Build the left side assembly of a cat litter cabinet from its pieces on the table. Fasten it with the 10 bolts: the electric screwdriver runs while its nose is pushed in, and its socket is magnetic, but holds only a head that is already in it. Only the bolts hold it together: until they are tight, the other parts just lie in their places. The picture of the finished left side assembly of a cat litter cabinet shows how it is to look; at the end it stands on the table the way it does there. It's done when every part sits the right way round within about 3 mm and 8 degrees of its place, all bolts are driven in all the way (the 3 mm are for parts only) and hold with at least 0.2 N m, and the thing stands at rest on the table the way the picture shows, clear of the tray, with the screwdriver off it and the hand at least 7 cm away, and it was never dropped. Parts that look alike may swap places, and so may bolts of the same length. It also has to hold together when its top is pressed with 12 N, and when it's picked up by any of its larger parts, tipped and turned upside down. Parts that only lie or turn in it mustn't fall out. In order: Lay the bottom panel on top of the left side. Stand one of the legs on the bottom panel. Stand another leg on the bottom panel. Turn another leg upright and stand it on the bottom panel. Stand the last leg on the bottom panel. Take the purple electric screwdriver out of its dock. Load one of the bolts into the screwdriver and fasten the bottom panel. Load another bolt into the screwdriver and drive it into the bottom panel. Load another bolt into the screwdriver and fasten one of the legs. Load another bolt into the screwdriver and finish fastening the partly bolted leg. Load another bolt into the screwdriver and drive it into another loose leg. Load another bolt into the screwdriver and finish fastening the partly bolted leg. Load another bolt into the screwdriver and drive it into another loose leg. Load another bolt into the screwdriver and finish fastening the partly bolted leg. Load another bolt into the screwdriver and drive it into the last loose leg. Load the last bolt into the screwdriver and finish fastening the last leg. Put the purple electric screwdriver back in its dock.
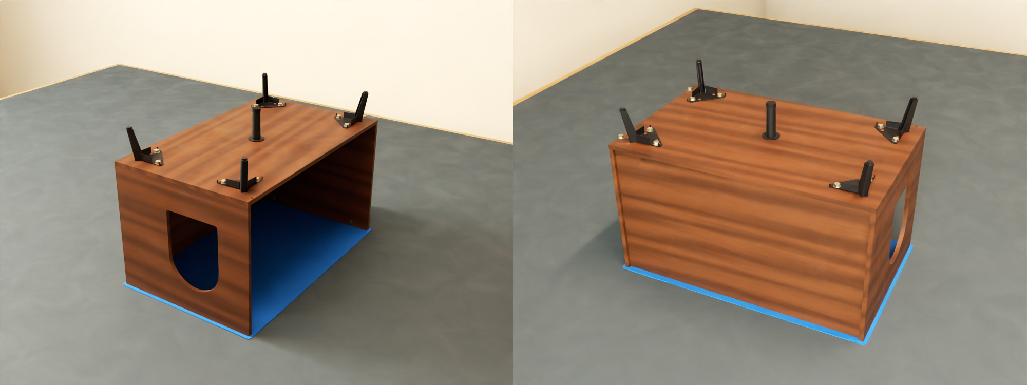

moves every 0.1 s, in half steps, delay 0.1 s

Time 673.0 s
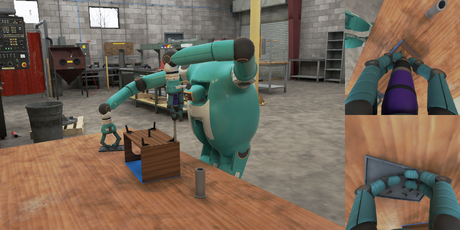C512 R403638697512599496588491546007t500487629i512511631m488511630e444551748 L500566582507600500455503411018t500520645i512490646m488480645e564501551

L498500504500444500500
hold
L498500497501512502500
Ri500500499 L498500497501546502500
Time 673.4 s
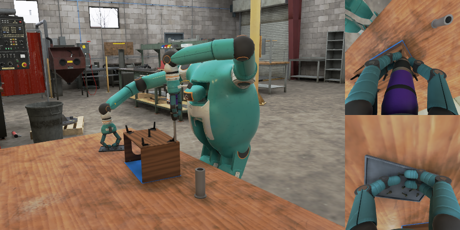C512 R403638697512599496588491546007t500487629i512511631m488511630e444551748 L500566582507600501484502401018t500520645i512491646m488480645e564499552

L499500498500556500500
hold
L498500501500488500500
Ri500500501 L498500501500468500500
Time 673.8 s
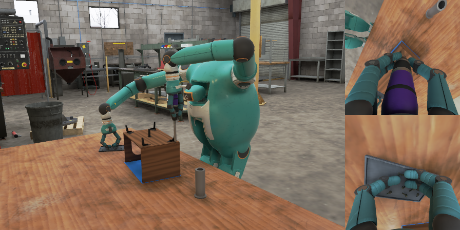C512 R403638697512599496588491546007t500487629i512511630m488511630e444551748 L500566582507600500455503411018t500520645i512491646m488480645e563500551

L498500501500478500500
hold
hold
hold
